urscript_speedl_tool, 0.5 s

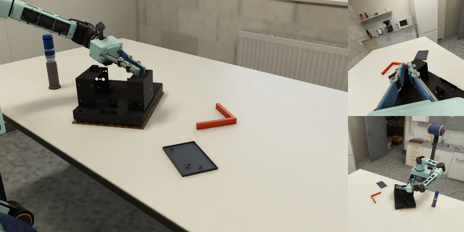R -118 361 1133, 74 26 -62, -65 0 -76, 13. Base. Camera 514, 0 42 91, 100 0 0

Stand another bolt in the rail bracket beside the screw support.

speedl(in_tool([0.000, 0.000, 0.000, 0.00, 0.00, 0.00]), a=5)
rq_move(255)
set_base([0.000, 0.000, 0.000])
